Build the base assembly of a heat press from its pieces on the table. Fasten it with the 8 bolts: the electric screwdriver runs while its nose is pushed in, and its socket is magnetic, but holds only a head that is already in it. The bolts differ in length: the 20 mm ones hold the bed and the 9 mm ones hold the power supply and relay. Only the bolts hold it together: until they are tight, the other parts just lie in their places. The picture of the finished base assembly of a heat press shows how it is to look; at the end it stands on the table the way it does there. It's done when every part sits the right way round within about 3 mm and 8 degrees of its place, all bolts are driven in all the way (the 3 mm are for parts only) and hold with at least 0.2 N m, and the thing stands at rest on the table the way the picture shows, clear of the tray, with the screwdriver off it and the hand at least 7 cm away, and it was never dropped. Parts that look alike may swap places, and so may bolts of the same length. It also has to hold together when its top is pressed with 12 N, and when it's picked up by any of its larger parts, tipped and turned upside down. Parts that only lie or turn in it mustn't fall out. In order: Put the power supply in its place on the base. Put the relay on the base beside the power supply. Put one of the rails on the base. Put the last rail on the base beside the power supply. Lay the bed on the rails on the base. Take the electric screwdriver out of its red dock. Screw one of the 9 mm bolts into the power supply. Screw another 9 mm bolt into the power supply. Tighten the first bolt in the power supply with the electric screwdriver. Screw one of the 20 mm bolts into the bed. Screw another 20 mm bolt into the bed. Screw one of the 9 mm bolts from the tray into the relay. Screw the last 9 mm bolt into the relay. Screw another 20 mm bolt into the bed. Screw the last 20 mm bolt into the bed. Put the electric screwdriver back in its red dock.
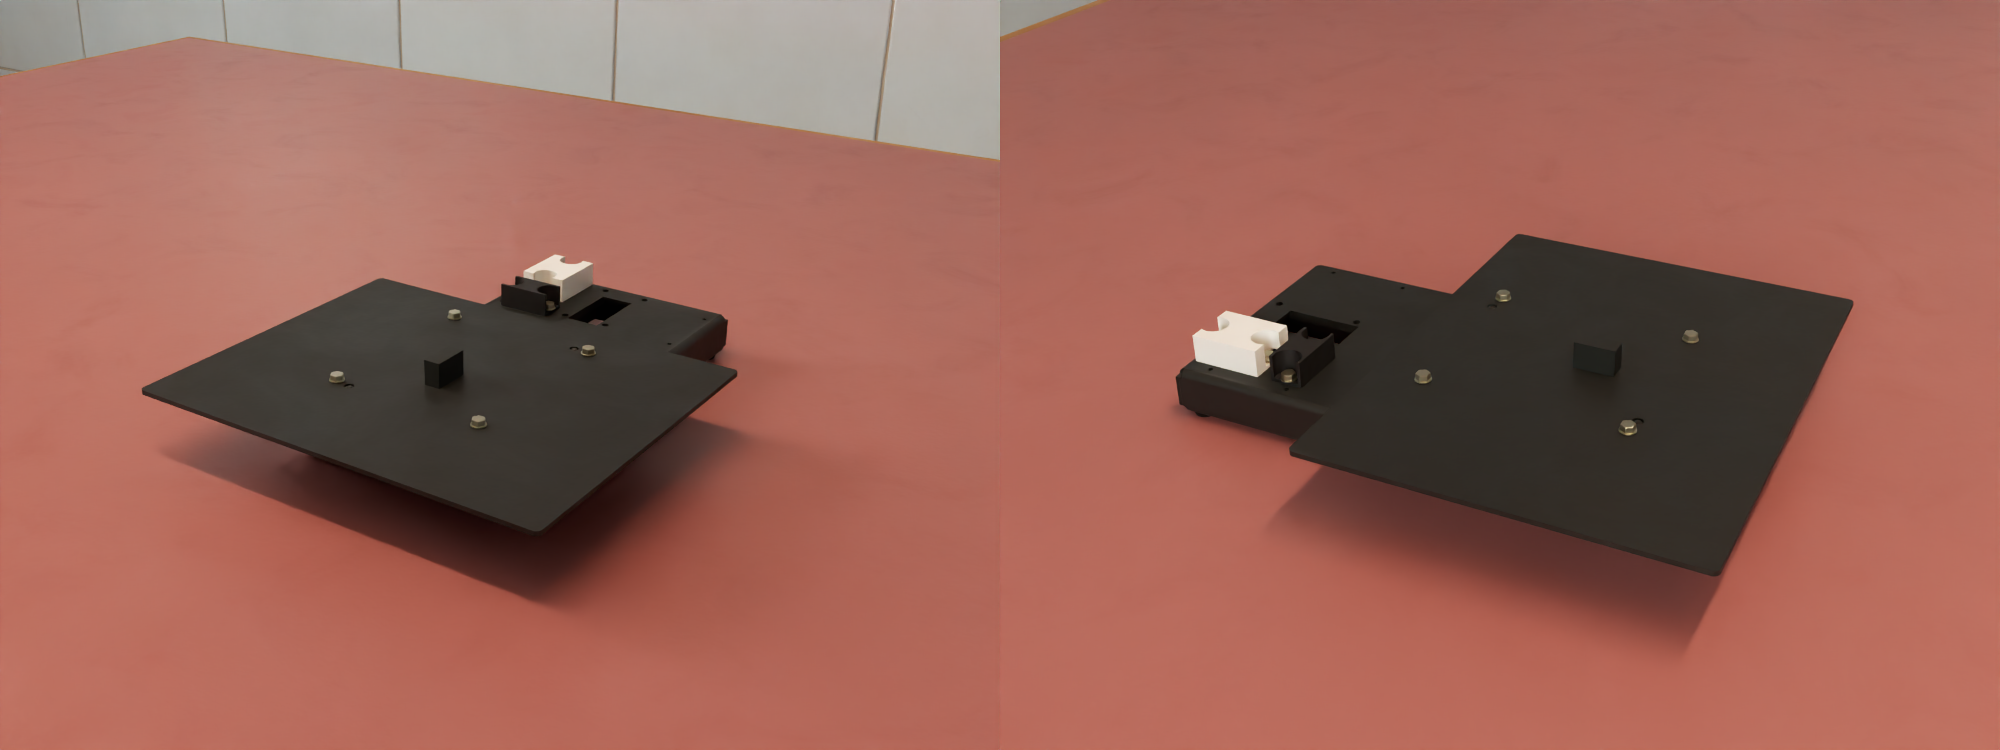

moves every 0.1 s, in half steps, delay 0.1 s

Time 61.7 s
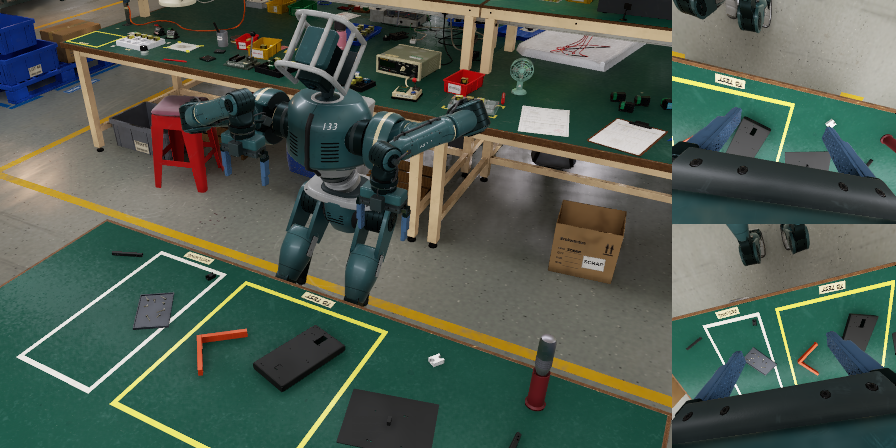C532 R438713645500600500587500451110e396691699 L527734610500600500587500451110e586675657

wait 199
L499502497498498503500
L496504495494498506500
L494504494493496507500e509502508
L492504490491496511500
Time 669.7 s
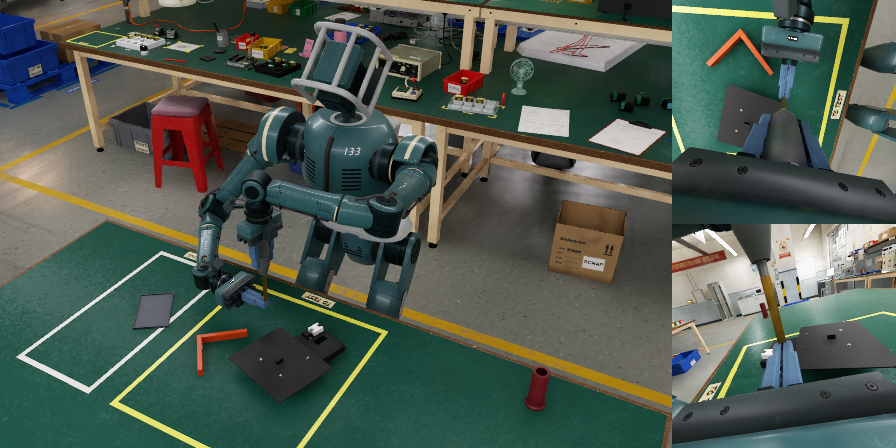C532 R452776591583500444444500417001e403767696 L451743591500600501563499578037e524701578

hold
hold
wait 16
R500500500500500500514
R500500500500500500513
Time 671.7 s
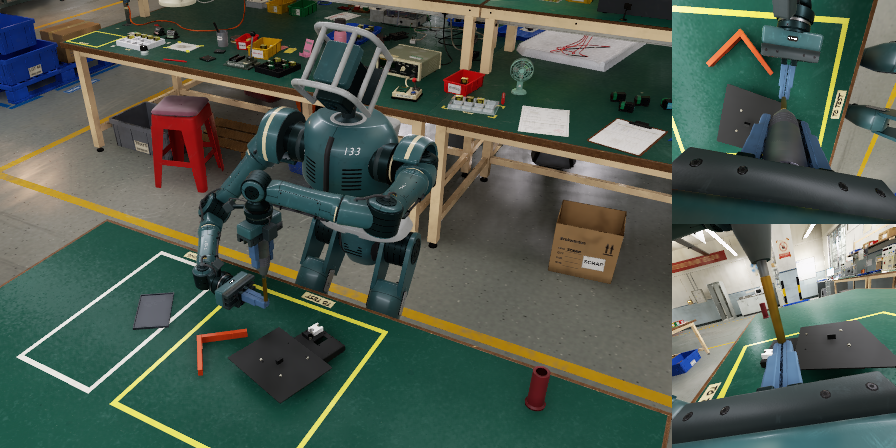C532 R452776591583500444444500417001e403767696 L451743591500600501563499578037e524702578

hold
hold
hold
R499502502
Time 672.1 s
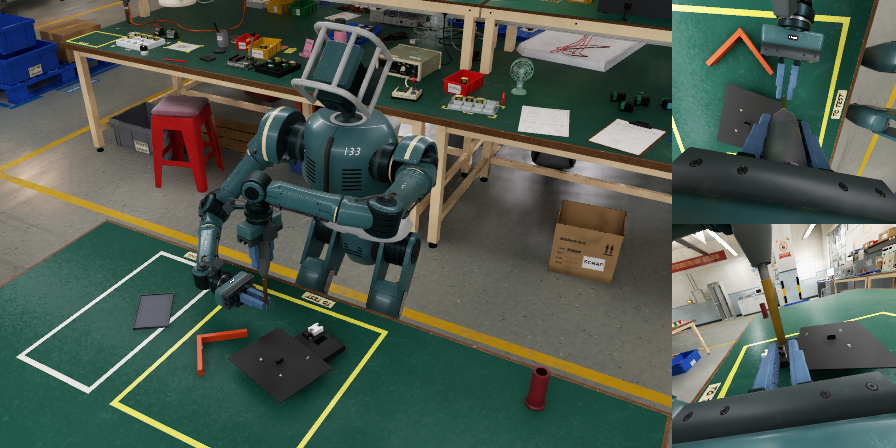C532 R452776591583500444444500417014e403767696 L451744591500600501563499578037e524702578

R493500507502500501500 L502496497
R485498516503500502500 L509494489
R476492530511500509540 L519494474
R468486546520502518540 L529498459
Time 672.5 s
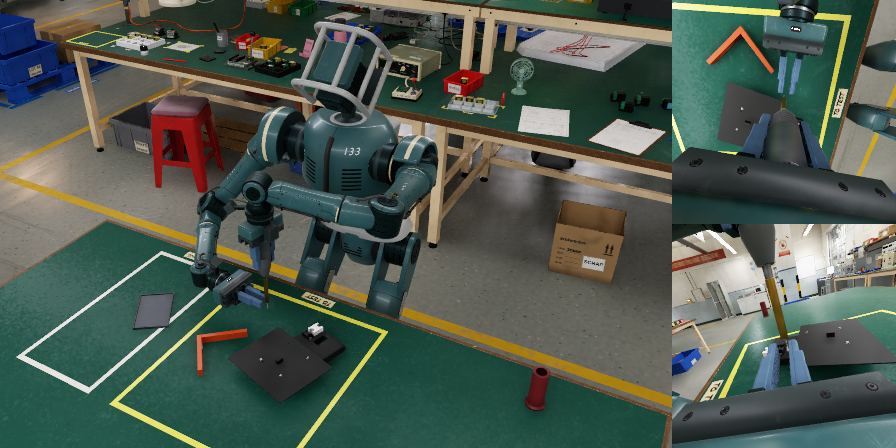C532 R449775594583505444444501417015e400764700 L453743589500600501563500578037e527702577

R463478557529502529540 L539504444
R462476566538502537535 L548512434
R460474572545504541500 L549522436
R460474576548504543500 L540532447
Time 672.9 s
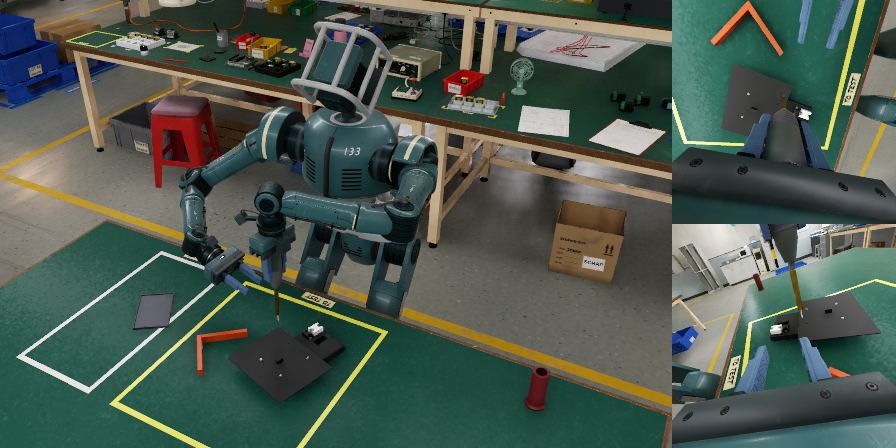C532 R441771608576539448441508420051e384744710 L463746576500600501563500578037e537704574

R458476578547506545500 L525534466
R457478580546508547500 L513530480
R457480580546510547500 L506526494
R454482577546512547500 L503518499
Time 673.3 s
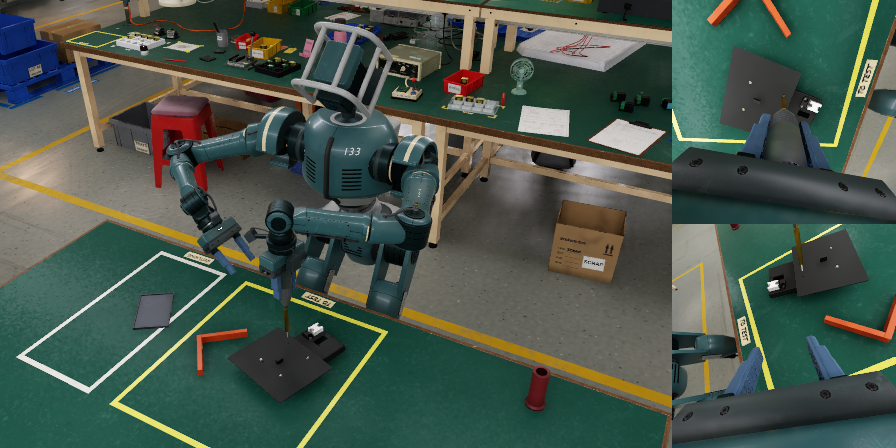C532 R432766624554576463433512427059e379726716 L466753571500600501563500578037e541707573

R453484579545512548500 L500512500
R453486579544512550500 L500506500
R456488574540512548500 L500504500
R462490566535510542500 L500502500
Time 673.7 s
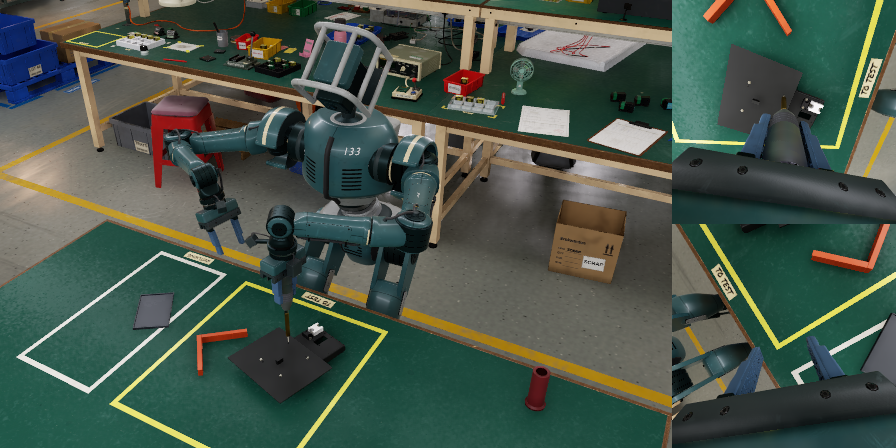C532 R422763640520597485423506437059e378720715 L467755571500600501563500578037e541709573

R470492552529508533500
R479494536521506523500
R489498521513502513500
R496500509506500506500
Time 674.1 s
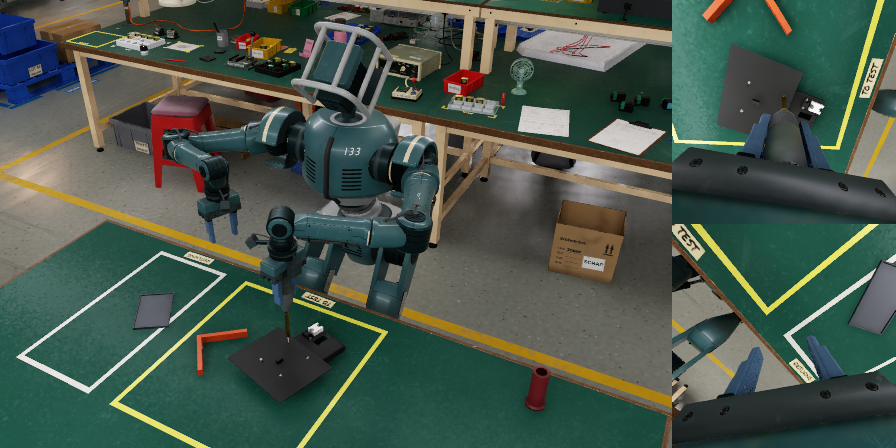C532 R417761648501600499419501441059e377719712 L466756571500600501563500578037e541709573

hold
hold
hold
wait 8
L500500500
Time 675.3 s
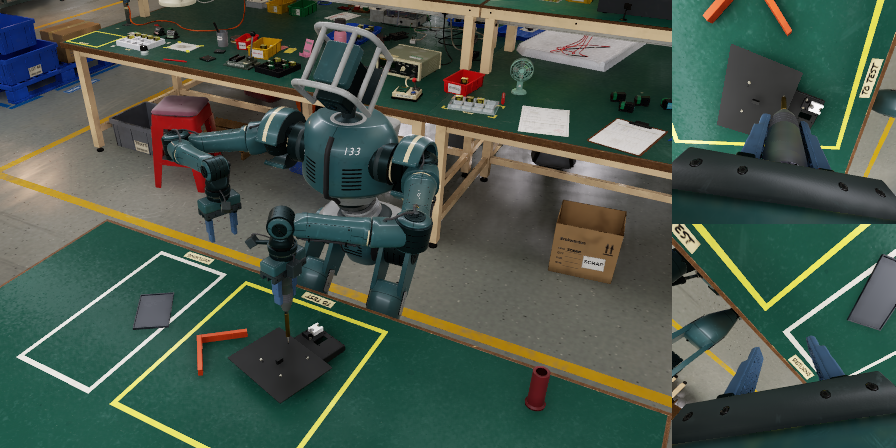C532 R417761649501600500419501441059e377719711 L466756571500600501563500578037e541709573

L499500502
L499502502
L499502502
L500504500
